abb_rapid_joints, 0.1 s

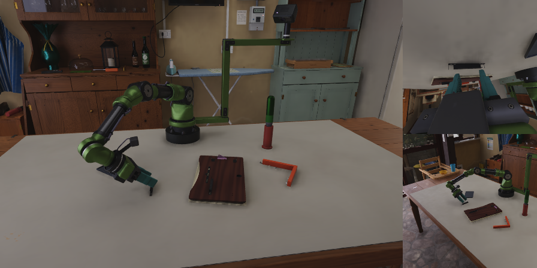R joints 36 71 13 45 -29 129 -8, 448 -150 39, -28 69 -66, -92 -38 -1, 44. Camera 1257 -93 507, -92 14 -36, 15 99 0
MoveAbsJ [35.7,71.1,13.4,45.0,-28.8,129.2,-7.7], vmax, fine, tool0;
g_MoveTo 43.8;

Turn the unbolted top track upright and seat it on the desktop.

MoveAbsJ [32.9,69.5,12.7,45.4,-33.0,127.5,-11.1], vmax, fine, tool0;
